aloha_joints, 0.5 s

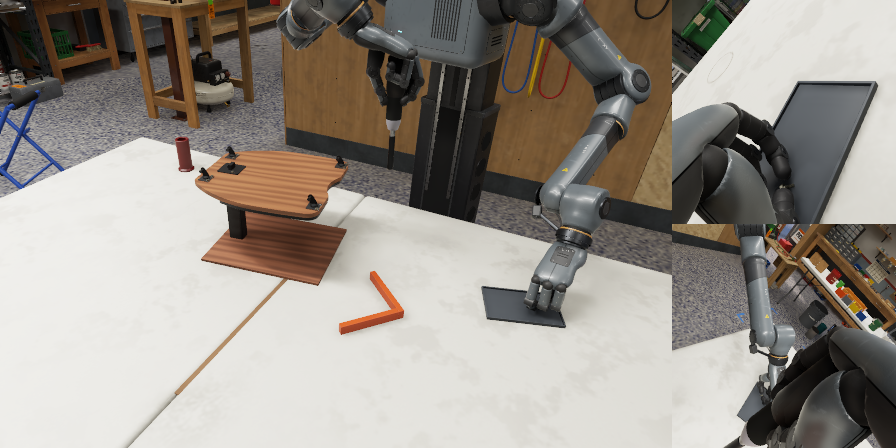R joints 69 11 -38 81 96 -92 -52, 484 160 1142, -5 11 -99, -60 79 12, 20, tips 12 28 123, 25 65 124, 6 64 124, -14 43 56. L joints -31 46 -5 101 28 -28 13, 376 488 763, 2 8 -100, -100 -2 -2, 0, tips 18 -34 107, 25 -58 109, 6 -44 75, -13 -41 67. Torso joints 741. Base. Camera 1197 638 1406, -64 -55 -54, -66 75 2
[-0.533, 0.807, -0.088, 1.769, 0.496, -0.486, 0.227, 0.00, 0.018, -0.034, 0.107, 0.025, -0.058, 0.109, 0.006, -0.044, 0.075, -0.013, -0.041, 0.067, 1.206, 0.200, -0.664, 1.412, 1.680, -1.606, -0.909, 0.20, 0.012, 0.028, 0.123, 0.025, 0.065, 0.124, 0.006, 0.064, 0.124, -0.014, 0.043, 0.056, 0.741, 0.000, 0.000, 0.000]

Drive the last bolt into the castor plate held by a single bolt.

[-0.534, 0.806, -0.088, 1.769, 0.495, -0.486, 0.226, 0.00, 0.018, -0.039, 0.107, 0.025, -0.051, 0.109, 0.006, -0.044, 0.075, -0.013, -0.041, 0.067, 1.207, 0.201, -0.663, 1.413, 1.680, -1.607, -0.908, 0.05, 0.018, 0.064, 0.107, 0.024, 0.052, 0.120, 0.006, 0.047, 0.116, -0.013, 0.043, 0.056, 0.741, 0.000, 0.000, 0.000]
